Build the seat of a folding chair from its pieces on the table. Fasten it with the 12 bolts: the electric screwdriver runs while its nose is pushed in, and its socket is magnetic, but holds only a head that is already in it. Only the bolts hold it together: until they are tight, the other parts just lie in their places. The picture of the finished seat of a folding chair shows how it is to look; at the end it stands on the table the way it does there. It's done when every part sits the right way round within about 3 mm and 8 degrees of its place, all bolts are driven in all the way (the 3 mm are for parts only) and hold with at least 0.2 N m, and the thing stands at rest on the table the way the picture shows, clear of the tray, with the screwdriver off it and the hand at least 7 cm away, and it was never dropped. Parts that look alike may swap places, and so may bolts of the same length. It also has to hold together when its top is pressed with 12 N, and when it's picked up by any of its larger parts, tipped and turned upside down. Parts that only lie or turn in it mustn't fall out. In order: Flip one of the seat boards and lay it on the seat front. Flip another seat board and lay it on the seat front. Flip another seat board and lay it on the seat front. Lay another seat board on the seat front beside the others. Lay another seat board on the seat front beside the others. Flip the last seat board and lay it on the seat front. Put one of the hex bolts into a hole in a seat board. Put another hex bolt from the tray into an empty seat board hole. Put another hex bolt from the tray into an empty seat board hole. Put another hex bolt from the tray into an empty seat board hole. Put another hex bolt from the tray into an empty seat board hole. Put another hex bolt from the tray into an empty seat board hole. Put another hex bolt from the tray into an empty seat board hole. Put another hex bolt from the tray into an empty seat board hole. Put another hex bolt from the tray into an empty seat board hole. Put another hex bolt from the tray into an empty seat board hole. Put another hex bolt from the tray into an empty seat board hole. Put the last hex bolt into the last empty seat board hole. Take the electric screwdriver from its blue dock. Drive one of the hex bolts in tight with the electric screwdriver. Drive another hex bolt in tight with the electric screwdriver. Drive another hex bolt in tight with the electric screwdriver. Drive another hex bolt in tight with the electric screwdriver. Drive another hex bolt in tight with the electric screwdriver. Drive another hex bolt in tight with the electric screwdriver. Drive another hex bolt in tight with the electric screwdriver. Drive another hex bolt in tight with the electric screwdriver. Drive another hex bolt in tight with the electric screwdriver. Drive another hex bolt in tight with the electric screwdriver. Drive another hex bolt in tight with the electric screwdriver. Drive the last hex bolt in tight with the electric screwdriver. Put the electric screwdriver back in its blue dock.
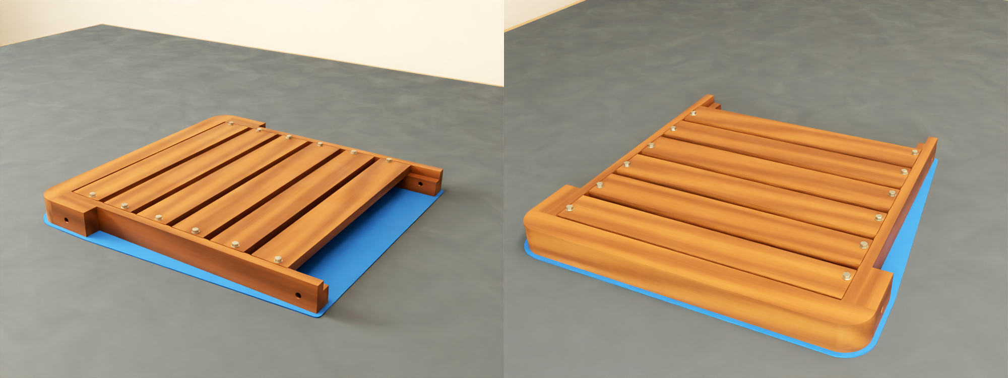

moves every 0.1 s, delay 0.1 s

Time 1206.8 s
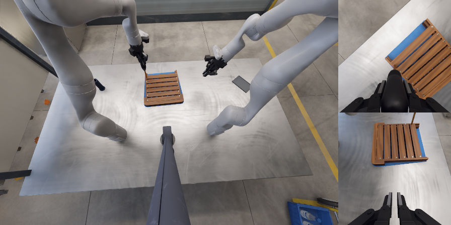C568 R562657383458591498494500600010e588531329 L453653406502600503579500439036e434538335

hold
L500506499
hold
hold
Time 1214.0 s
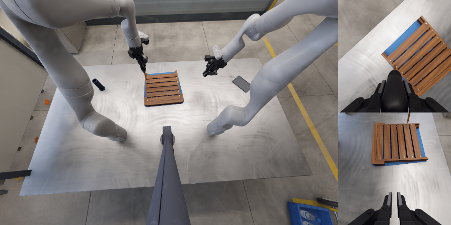C568 R562657383458591498494500600010e589531329 L455649396503600504580500439036e432534326

hold
hold
hold
hold
hold
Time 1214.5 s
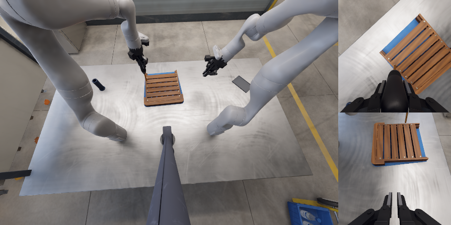C568 R562657383458591498494500600010e589531329 L455649395503600503580500439036e432534326

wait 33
L500501500
L500503500
L500506500501500500500
L500506501
L500505500
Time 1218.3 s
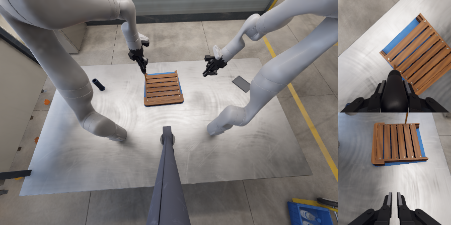C568 R562657383458591498494500600010e588531329 L455651395502600504580501439036e432534326

L500505500
L500506499
L500505499
L500505500
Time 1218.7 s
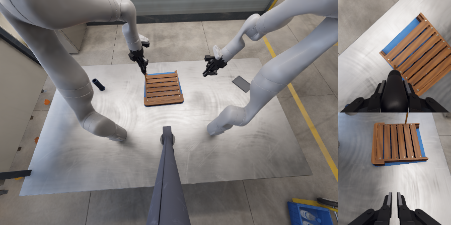C568 R562657383458591498494500600010e588531329 L455652395502600504580500439036e432534326

L500506500
hold
L500506500
L500506500
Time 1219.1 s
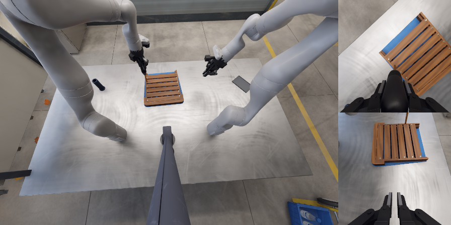C568 R562657383458591498494500600010e588531329 L455652395502600504580500439036e432534327

L500506499
hold
hold
L500506500
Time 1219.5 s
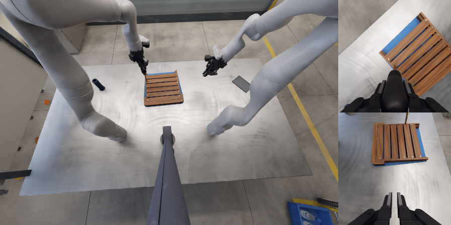C568 R562657383458591498494500600010e588531329 L455653395502600504580501439036e432534327

hold
hold
hold
L500506499
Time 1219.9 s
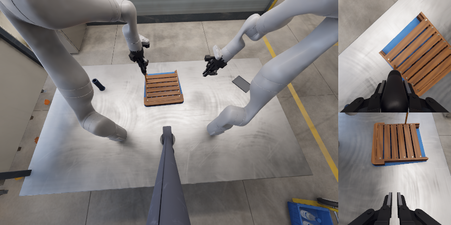C568 R562657383458591498494500600010e588531329 L455653395502600504580500439036e432534327

hold
hold
hold
L499506499
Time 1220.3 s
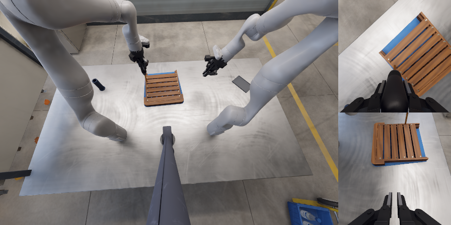C568 R562657383458591498494500600010e588531329 L455653395502600504580501439036e432534327

hold
L499506500
hold
hold
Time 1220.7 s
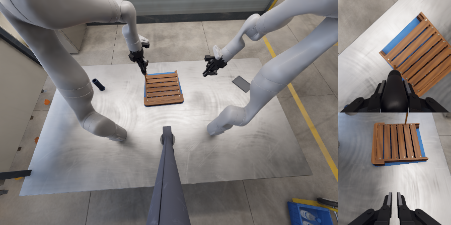C568 R562657383458591498494500600010e588531329 L455653395503600504580500439036e432535327

hold
hold
hold
L500506500
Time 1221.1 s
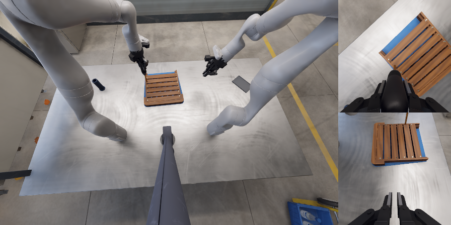C568 R562657383458591498494500600010e588531329 L455653395503600504580500439036e432535327

hold
L500506499
hold
hold
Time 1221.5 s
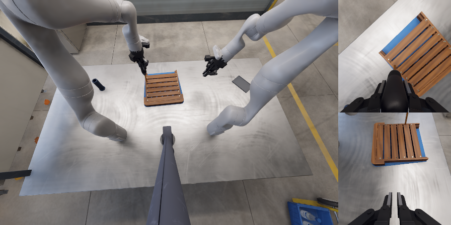C568 R562657383458591498494500600010e588531329 L455653395502600504580500439036e432535327

hold
L500506500
hold
L499507499
